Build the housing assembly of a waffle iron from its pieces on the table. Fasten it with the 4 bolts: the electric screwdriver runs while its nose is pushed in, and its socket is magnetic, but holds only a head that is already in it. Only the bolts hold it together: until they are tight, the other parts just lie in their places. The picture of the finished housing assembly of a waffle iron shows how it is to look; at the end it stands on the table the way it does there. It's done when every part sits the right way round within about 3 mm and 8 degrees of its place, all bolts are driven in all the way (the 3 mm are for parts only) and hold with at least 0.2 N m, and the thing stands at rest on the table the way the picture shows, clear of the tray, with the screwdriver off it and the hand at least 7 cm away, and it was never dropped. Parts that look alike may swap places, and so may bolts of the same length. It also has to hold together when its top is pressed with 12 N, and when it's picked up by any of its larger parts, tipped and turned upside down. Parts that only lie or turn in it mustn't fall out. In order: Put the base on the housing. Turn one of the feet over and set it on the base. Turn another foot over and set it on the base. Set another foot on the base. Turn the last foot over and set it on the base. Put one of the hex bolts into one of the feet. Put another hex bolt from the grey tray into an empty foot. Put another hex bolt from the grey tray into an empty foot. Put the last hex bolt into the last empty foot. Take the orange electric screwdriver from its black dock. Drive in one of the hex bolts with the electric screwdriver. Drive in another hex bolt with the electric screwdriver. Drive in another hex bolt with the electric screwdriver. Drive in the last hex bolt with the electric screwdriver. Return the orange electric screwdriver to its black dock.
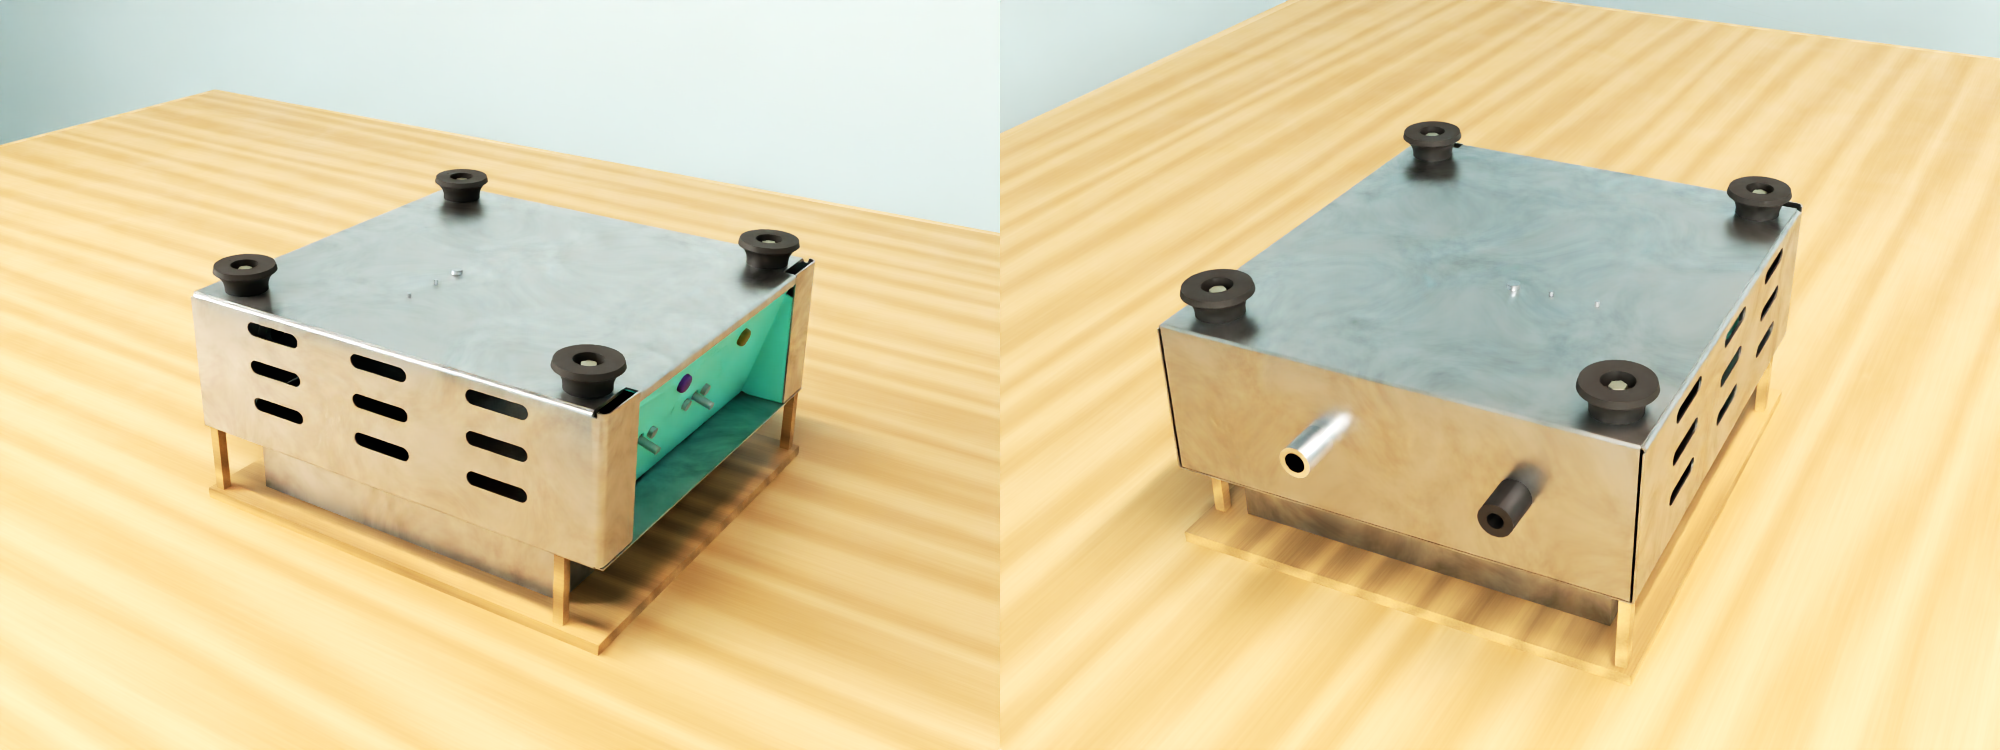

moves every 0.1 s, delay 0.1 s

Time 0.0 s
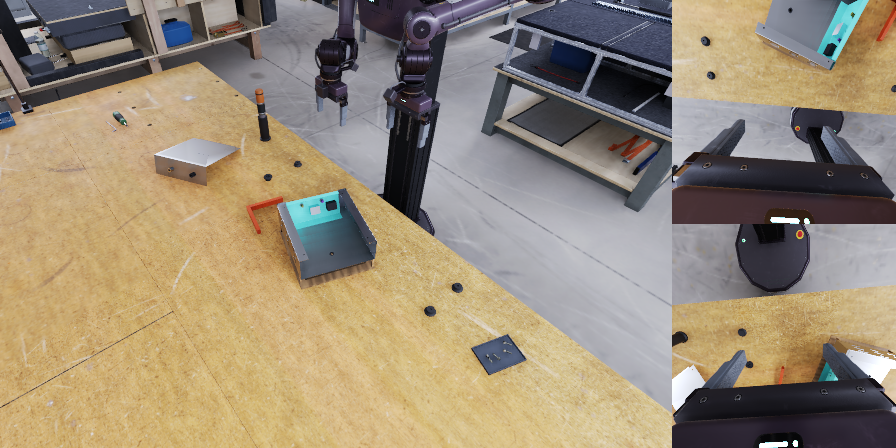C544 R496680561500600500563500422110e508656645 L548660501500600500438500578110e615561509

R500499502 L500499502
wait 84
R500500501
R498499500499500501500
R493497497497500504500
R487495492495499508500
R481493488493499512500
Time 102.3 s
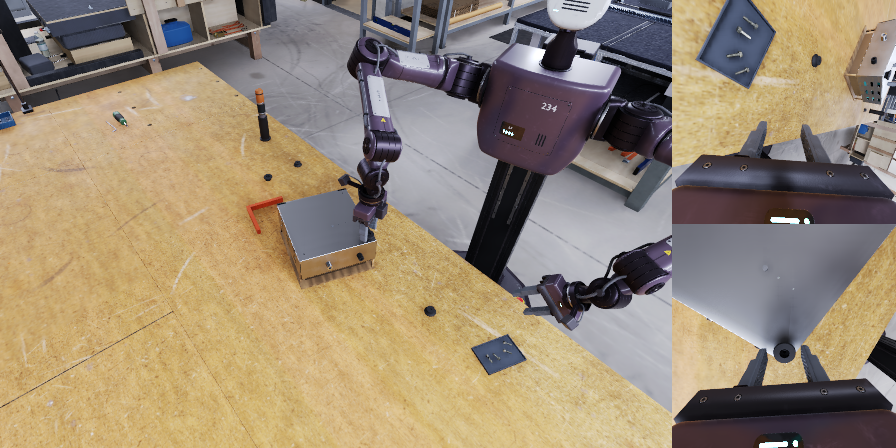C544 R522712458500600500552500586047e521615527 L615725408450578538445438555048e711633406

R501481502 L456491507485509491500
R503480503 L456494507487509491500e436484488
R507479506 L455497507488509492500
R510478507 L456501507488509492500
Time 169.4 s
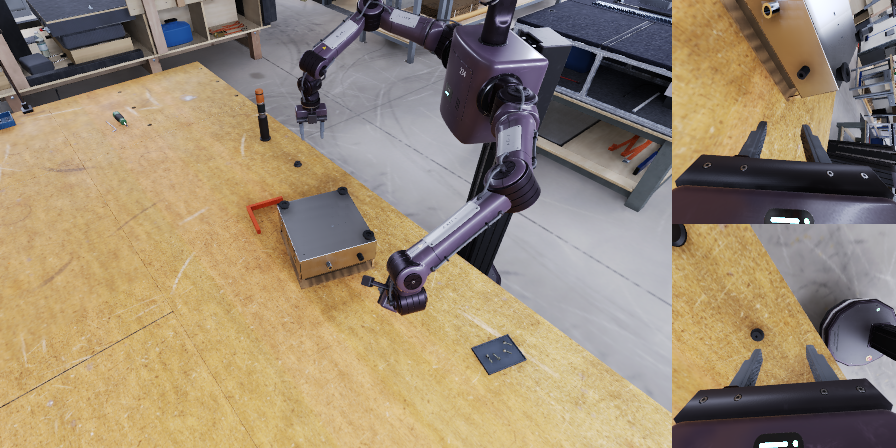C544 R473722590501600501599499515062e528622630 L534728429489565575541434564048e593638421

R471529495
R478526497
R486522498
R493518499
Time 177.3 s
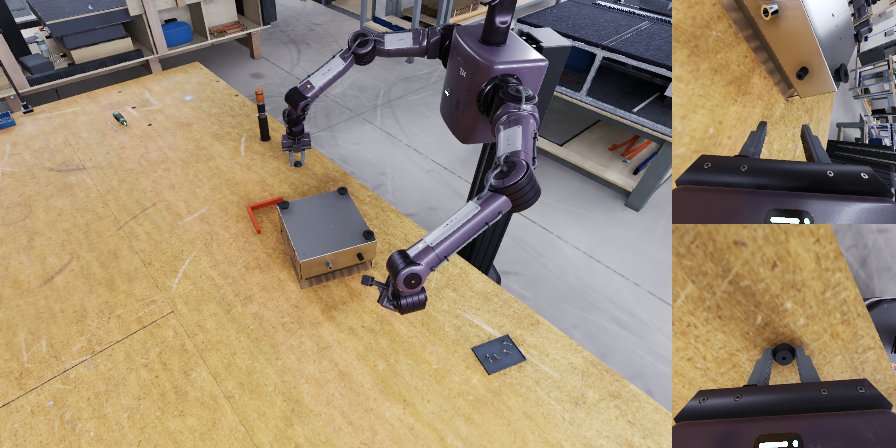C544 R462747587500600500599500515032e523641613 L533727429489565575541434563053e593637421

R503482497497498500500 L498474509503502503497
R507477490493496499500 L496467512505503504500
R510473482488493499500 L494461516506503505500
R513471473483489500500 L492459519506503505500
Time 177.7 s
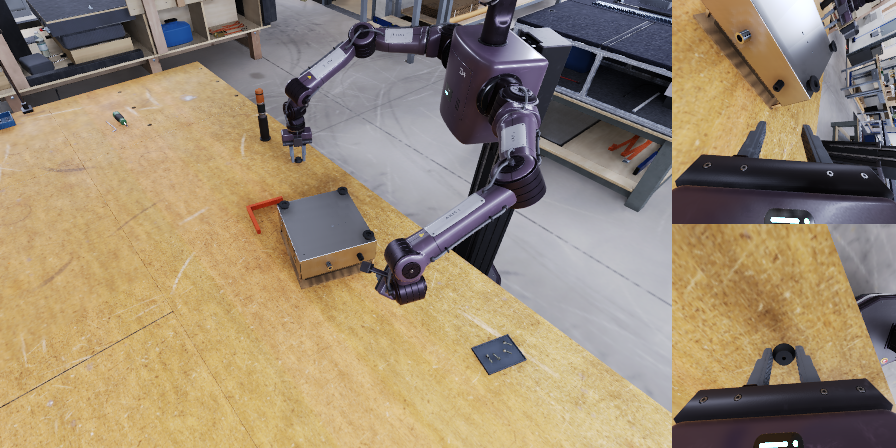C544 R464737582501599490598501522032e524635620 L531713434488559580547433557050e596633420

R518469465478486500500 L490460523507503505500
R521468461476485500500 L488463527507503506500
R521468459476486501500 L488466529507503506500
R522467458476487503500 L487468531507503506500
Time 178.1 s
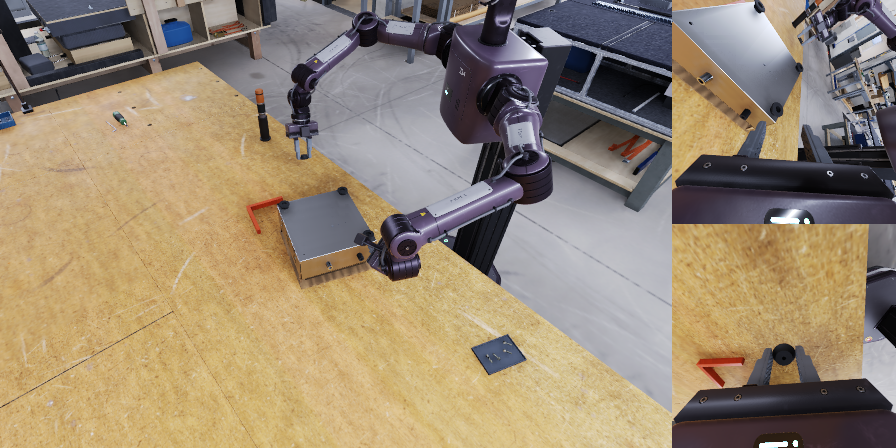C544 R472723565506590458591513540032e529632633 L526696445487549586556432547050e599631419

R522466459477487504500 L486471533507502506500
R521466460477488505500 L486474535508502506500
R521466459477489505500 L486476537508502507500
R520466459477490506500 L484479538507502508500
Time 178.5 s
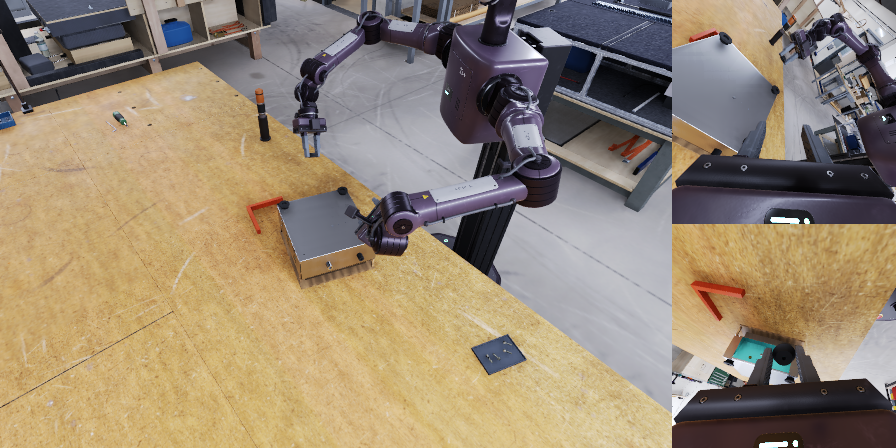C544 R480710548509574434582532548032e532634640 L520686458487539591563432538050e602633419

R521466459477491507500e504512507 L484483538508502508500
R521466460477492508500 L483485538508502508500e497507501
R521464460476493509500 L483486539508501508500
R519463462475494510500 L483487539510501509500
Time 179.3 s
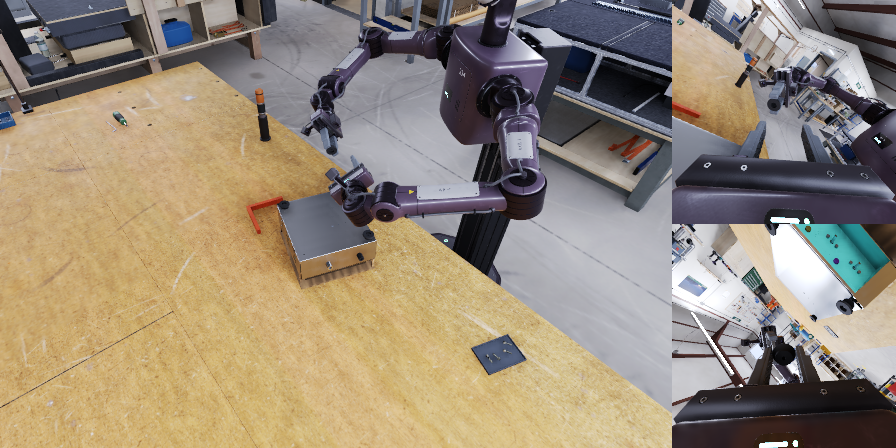C544 R497678511515512402555582518032e535651642 L503674492486508599582445516050e597644420

R509485486487499506500 L493497517507499506500
R506491493492499504500 L497498510504499504500
R503496498497500501500 L500499505
L501499502
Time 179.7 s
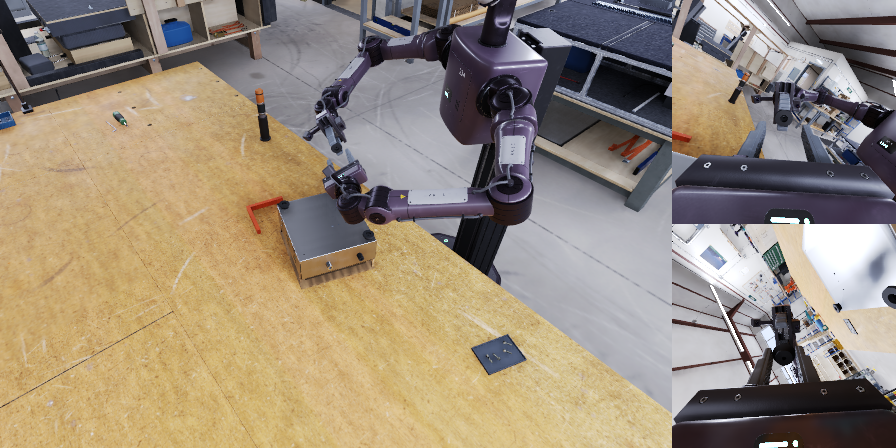C544 R500674507515500401550586508032e535655639 L501673497485500599586450513050e595648422

hold
hold
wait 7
L500499504
L500499508
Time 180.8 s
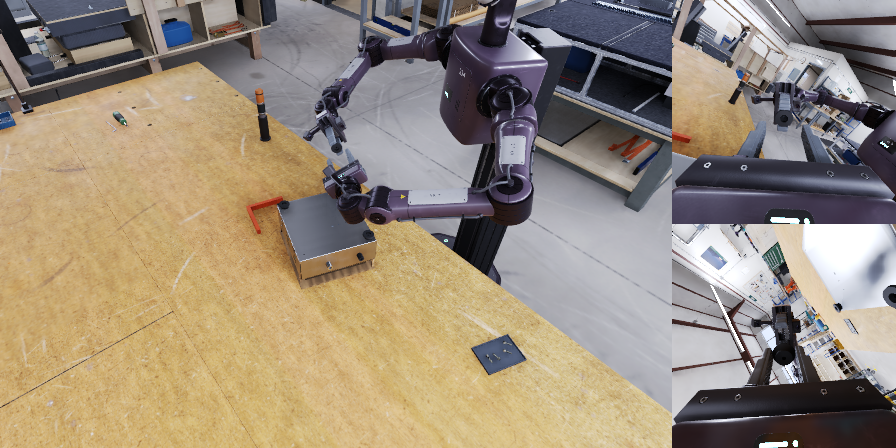C544 R500674507515500401550586508032e535655639 L501673497485500599586450513050e594648422

L500499514
L499500518
L499499519
L499499517
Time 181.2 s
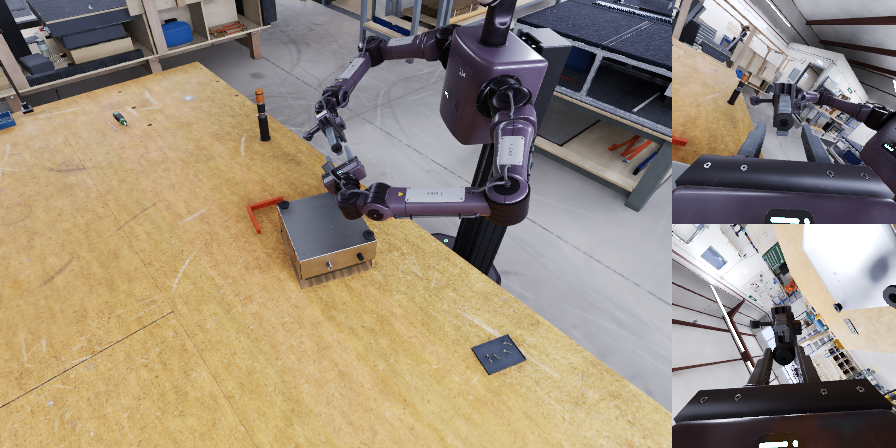C544 R500674507515500401550586508032e535655639 L500673503485500599586450513050e592649423

L499499514
L500499512
L501499509
L500499506
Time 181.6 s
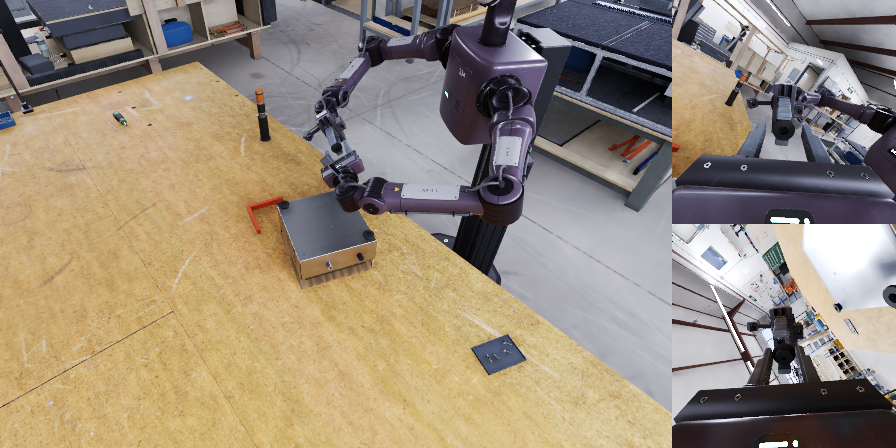C544 R500674507515500401550586508032e535655639 L500673509485500599586450513050e590650423

hold
hold
L501499501500500500495
hold
hold
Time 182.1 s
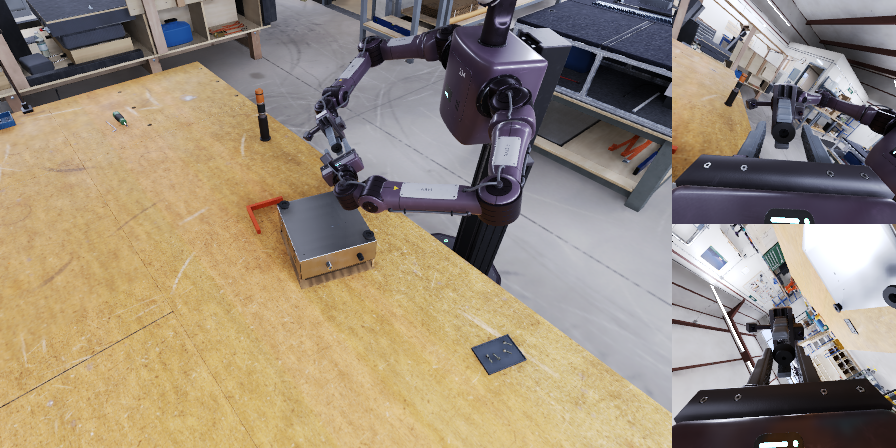C544 R500674507515500401550586508032e535655639 L499673509485500599585450513050e590650423

L502500501
L502500501499500500495
hold
L501499501500500500495
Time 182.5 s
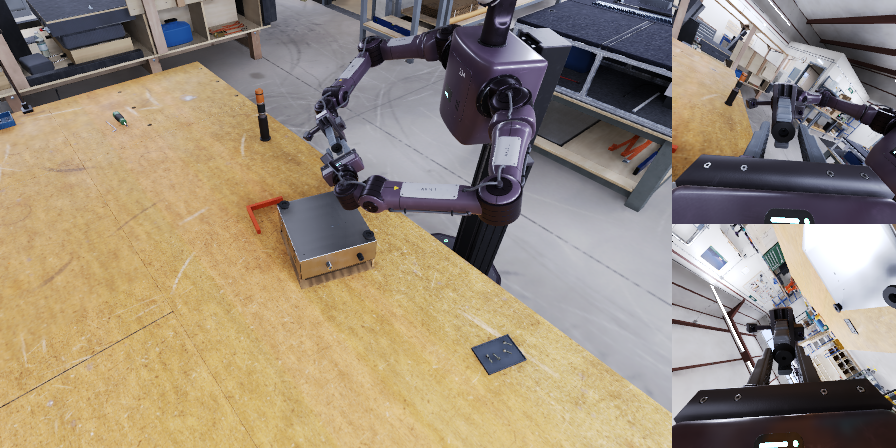C544 R500674507515500401550586508032e535655639 L500673510485500599585450513040e590650423

hold
L501499500500500500495
hold
L501499501500500500495
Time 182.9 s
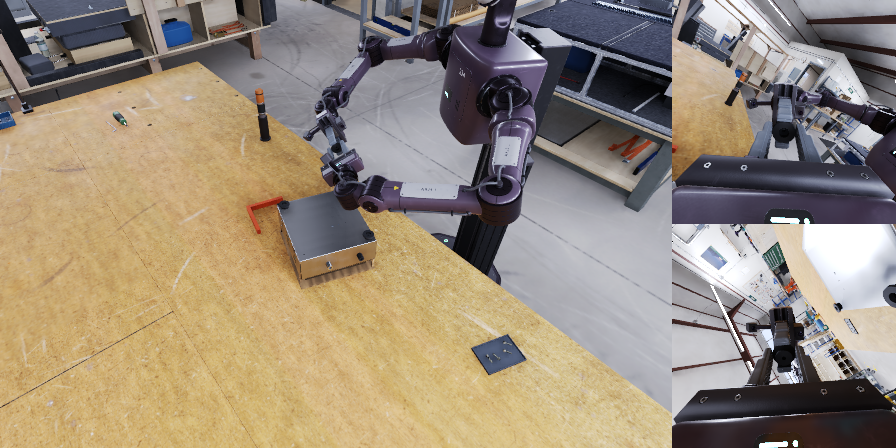C544 R500674507515500401550586508032e535655639 L499673509485500599585450513032e590650423

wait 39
R501499501500500500516
hold
hold
hold
hold
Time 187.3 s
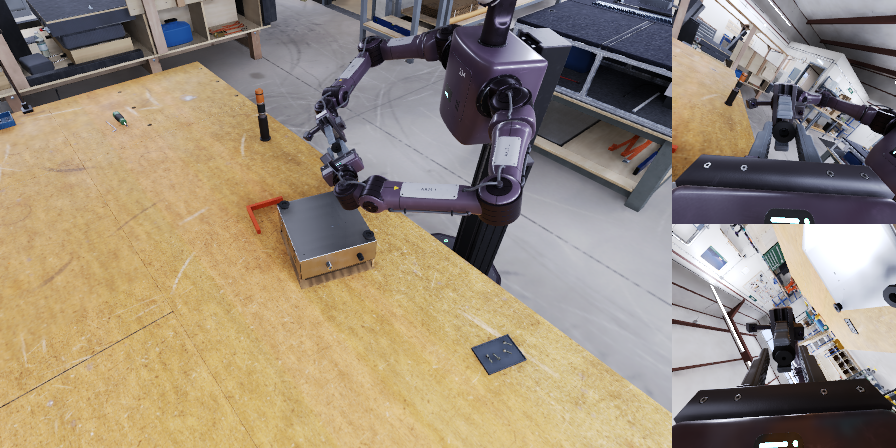C544 R500674507515500401550586508048e535655639 L499673509485500599585450513032e590650423

hold
R501499503 L501499500
R501499506 L502499497
R500499511 L501500493498500501500
R499499516 L499503488495500501500
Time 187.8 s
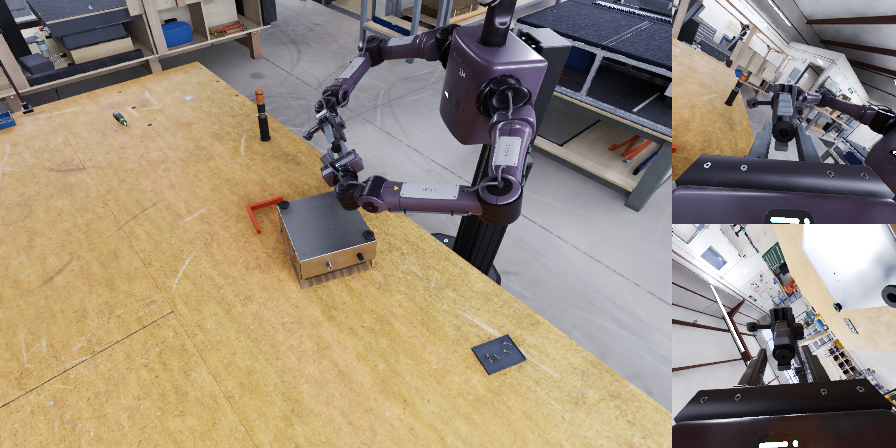C544 R500674508515500401550586508048e535655640 L500673509485500599585450513032e591650423

R498499521501500501500 L496507483489501502500
R497500526502500501500 L493511477483501503500
R496501531504500501500 L490515473477502504500e483468503
R495502534508500501500 L487519469471503505500
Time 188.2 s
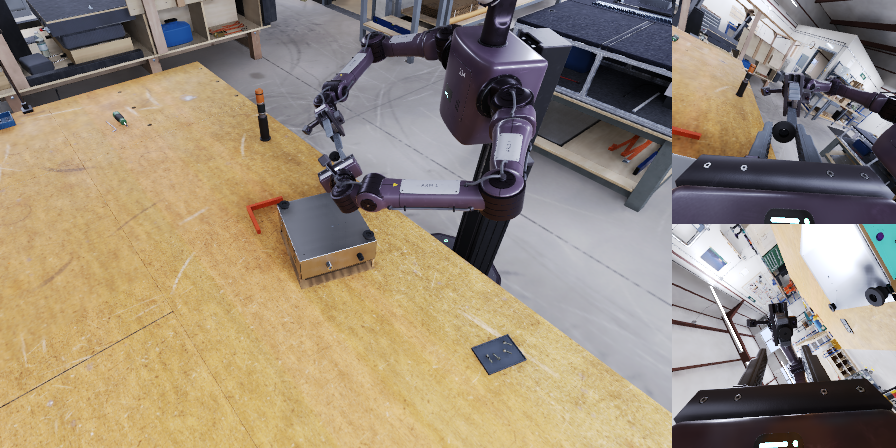C544 R498674518515503401549586510048e539651648 L497678499485519597587456522032e588640423

R495504537510499501500 L485522464468504505500
R496507538512499502500 L484524461467505504500
R496506538513500502500 L483524459467506503500
R496506539513500502500 L483523457467507503500
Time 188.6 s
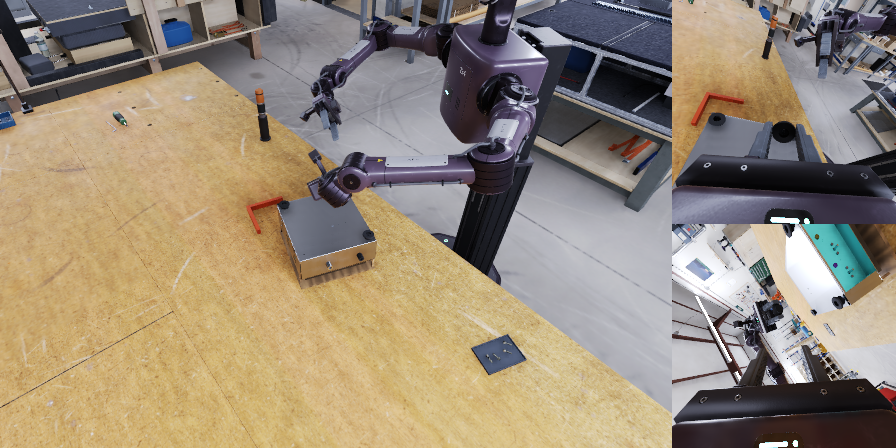C544 R495676535515519403547585524048e545642657 L490688482489561579592476532032e575624430

R497507539512500502500 L483522456467508502500
R496506539512500502500 L483522456467509501500e461482539
R495505539512499502500e506482506 L484522458467509501500e462495540
R494505539512499502500 L485521462469509499500e464505541
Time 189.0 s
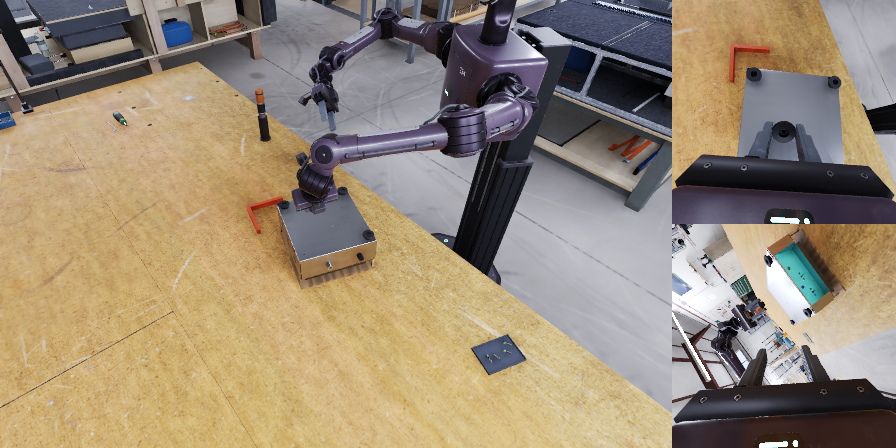C544 R493679552514538408545580540048e550635662 L482698462494591542596494527032e561616444

R494505539513500502500 L489520468473509498500
R495505539513500502500 L492519475478508499500e475513531
R496503536513499502500 L495518483484505499500
R497504531512499502500 L499518491491503499500
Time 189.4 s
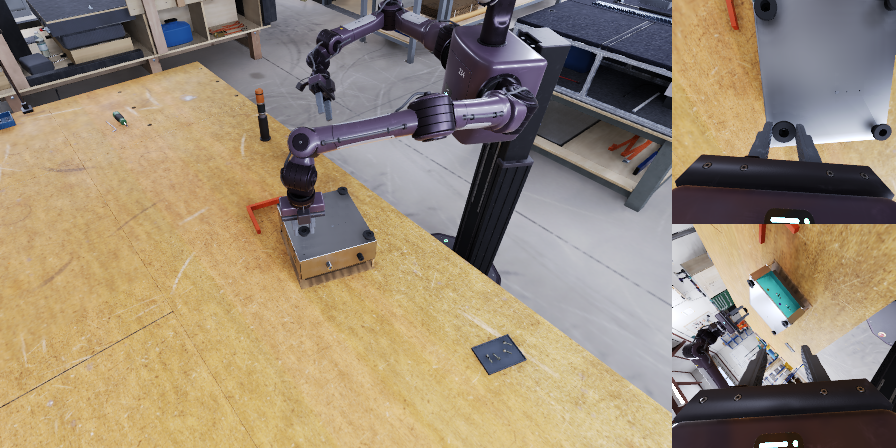C544 R490682570512555417543572554048e553628664 L476706448499600506599500517032e551619456

R497504523510500501500 L500515496496502500500
R498502516507500501500 L501511499
R499501509504500501500 L502506500
hold
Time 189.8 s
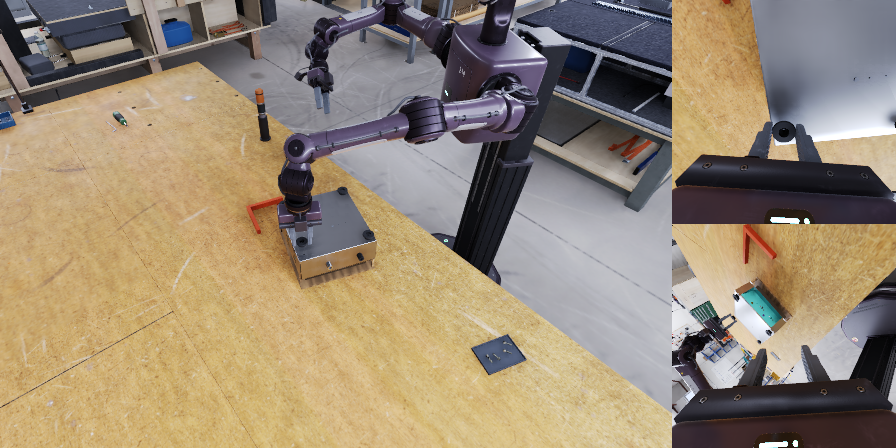C544 R489683580512565425542566563048e553626664 L476712447500600500599500514032e549622458

R501500500501499500500
hold
R501499499
hold
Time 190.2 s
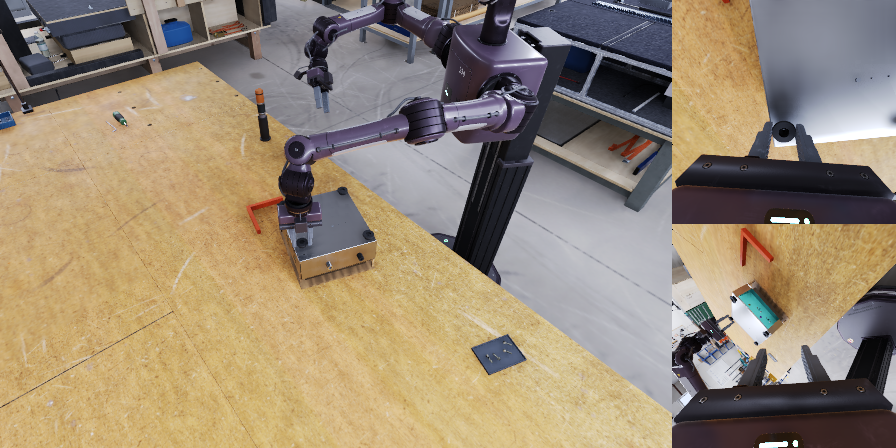C544 R488684580512566426541565564048e553625664 L476712447500600500599500514032e549622458

hold
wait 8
L502500498
L503500496
L504501493
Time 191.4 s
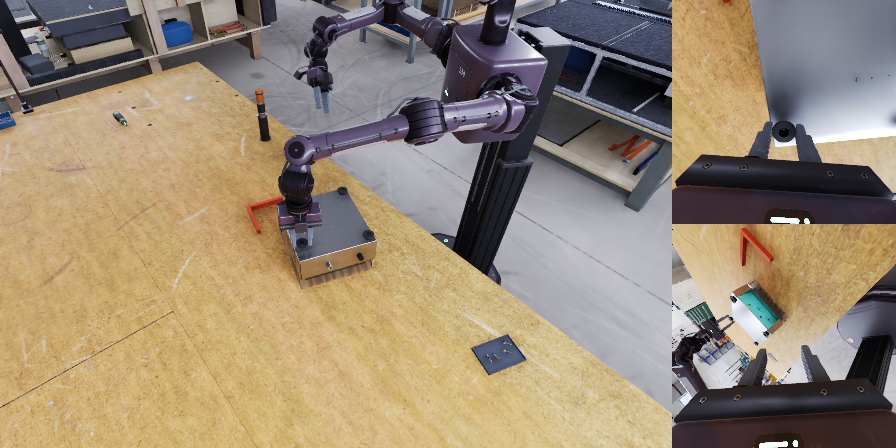C544 R488684580512566426541565564048e553625663 L476712446500600500599500514032e549622457

L504503491
L505504491e497511502
L504504492
L504505494
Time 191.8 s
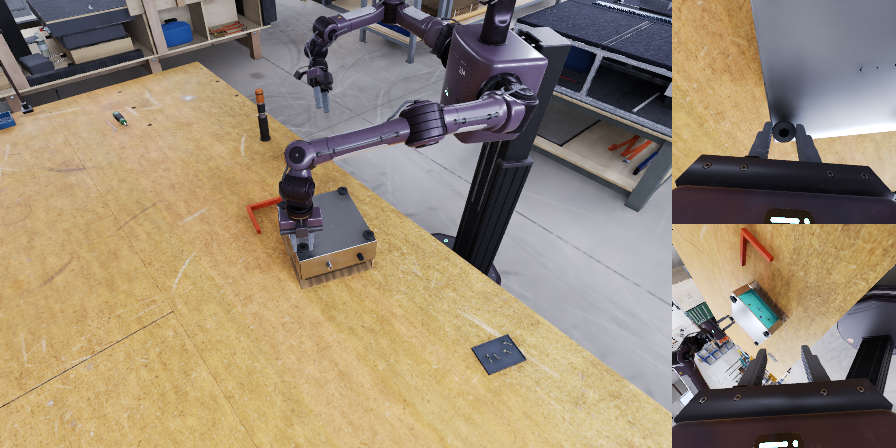C544 R488683580512566426541565564048e553624663 L476713443500600500599500514032e549625456

L503504498499500500500
L502502499
L502501500500500500515
hold
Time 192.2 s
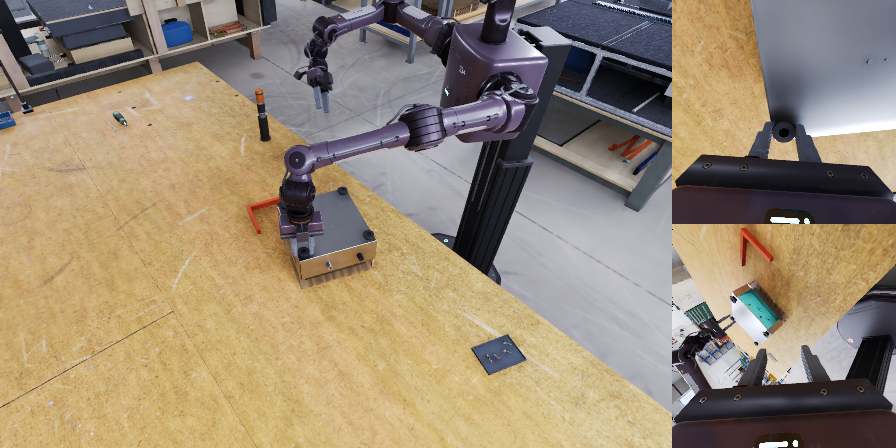C544 R488684580512566426541565564048e553625663 L477715441500600500599500514032e549626457

hold
hold
hold
hold
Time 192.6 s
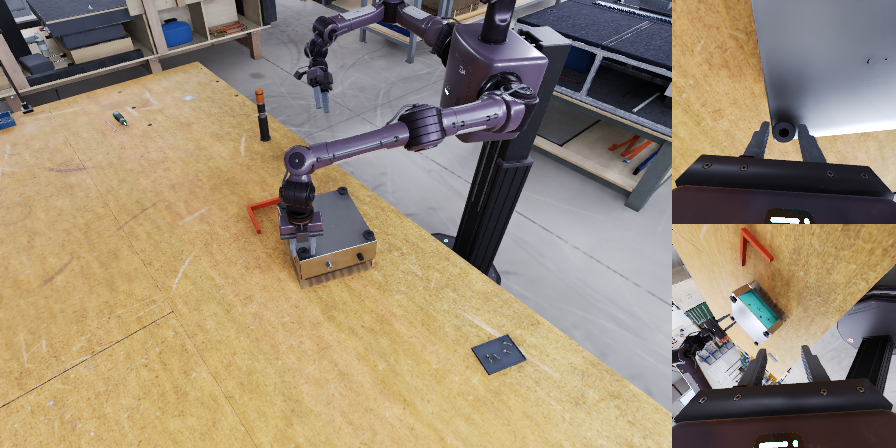C544 R488684580512566426541565564048e553625663 L477715441500600500599500514047e549626457

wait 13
L503500500500500500497
hold
hold
hold
L503499500500500500497
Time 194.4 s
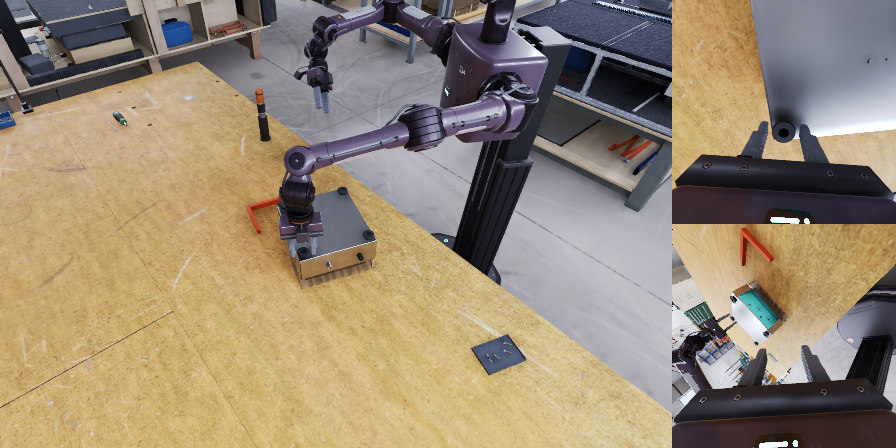C544 R488684580512566426541565564048e553625663 L477715441500600500599500514044e549626457

hold
L502499501500500500497
hold
L503500500500500500497
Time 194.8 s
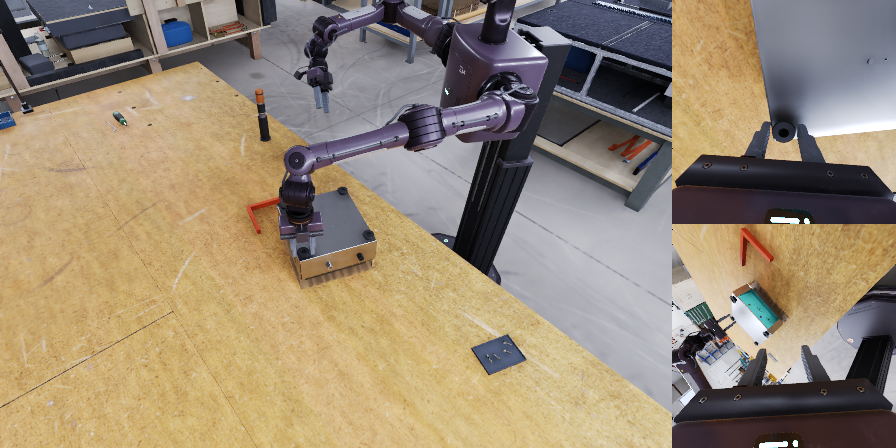C544 R488684580512566426541565564048e553625663 L477715441500600500599500514038e549626457

hold
L503499500500500501497
hold
L502499500500500500497
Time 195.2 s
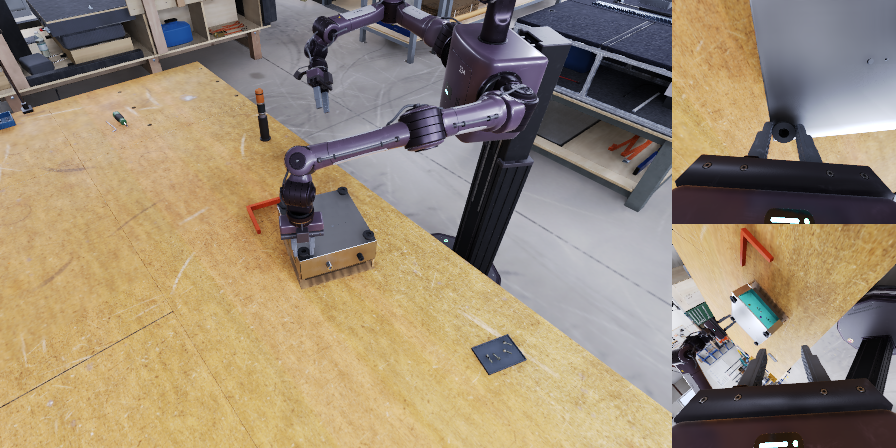C544 R488684580512566426541565564048e553625663 L477715441500600500599500514033e550625456

hold
hold
hold
hold
hold
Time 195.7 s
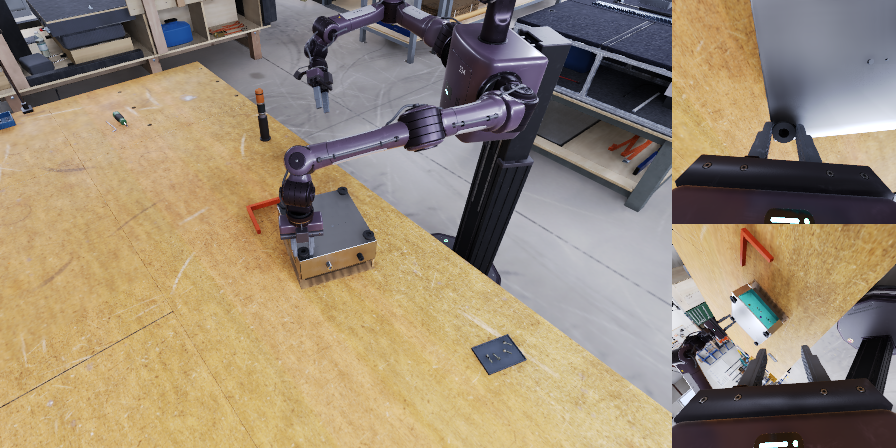C544 R488684580512566426541565564048e553625663 L477715441500600500599500514033e549626457

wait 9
L503499500
hold
L504499500
L504499500
hold
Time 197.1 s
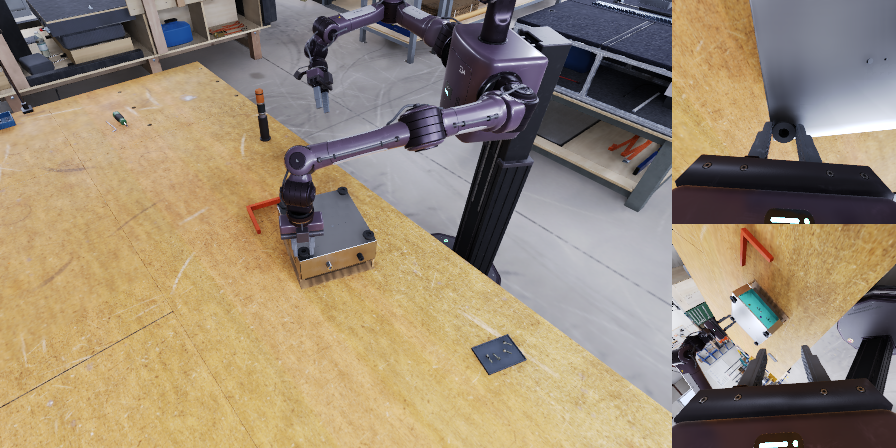C544 R488684580512566426541565564048e553625663 L477715441500600500599500514033e550625456

L503500500500500500514
hold
hold
hold
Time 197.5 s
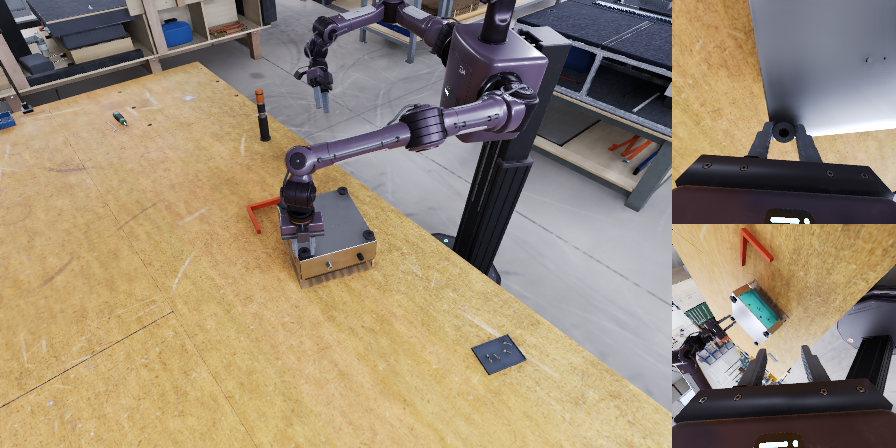C544 R488684580512566426541565564048e553625663 L477715441500600500599500514047e550625456

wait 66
R502500500
R502503504 L503498500
R503507510 L503495500
R505512518 L502492501
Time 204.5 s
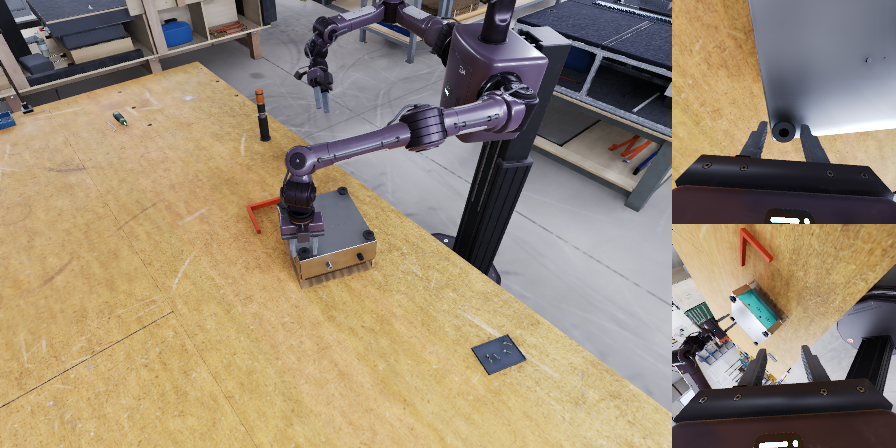C544 R489685582512566426541565564048e553625664 L477715441500600500599500514047e550625455

R507517524 L502489501
R508522531 L503486501
R510526536 L504484501500501500513
R510528537 L505481502500503500500
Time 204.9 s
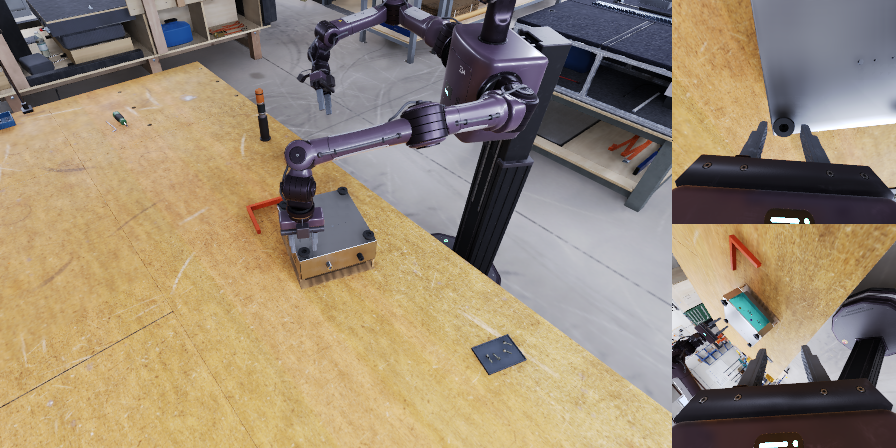C544 R491694594512566426541565564048e558628668 L477710441500600500599500514047e551621455

R510528538 L507479503500505500500
R510526538 L509480505500507500500
R510525538 L513482507500509500500
R510525537 L517486509500511500500
